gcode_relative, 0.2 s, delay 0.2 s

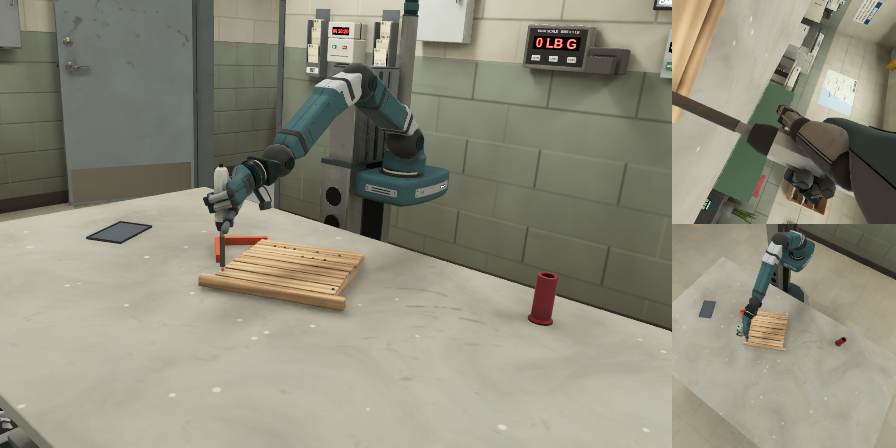R 71 -828 164, -54 -76 -36, 79 -61 11, 0, tips 65 96 79, 21 32 68, 4 34 61. Base. Camera 977 -1580 501, -57 77 -29, 79 60 6

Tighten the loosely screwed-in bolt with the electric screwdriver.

G91 G1 X-0.4 Y-0.5 Z-1.9
